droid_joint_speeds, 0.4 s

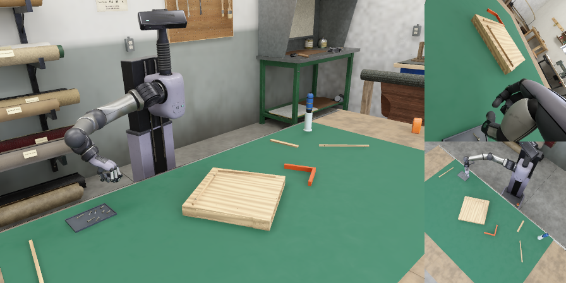R joints 133 108 62 64 -72 -83 -69, 316 -589 96, 0 -1 -100, 89 46 0, 3, tips 14 28 91, 15 51 92, 5 37 62, -8 34 56. Torso joints 683. Base. Camera 1255 -1207 654, -57 74 -37, 80 59 -4

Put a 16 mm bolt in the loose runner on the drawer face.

[-0.02, 0.04, 0.07, 0.13, -0.06, 0.00, 0.09, 0.96, 0.000, 0.000, 0.000, 0.000, 0.000, 0.000, 0.000, 0.000, 0.000, 0.000, 0.000, 0.000, 0.000, -0.038, -0.139, 0.004]
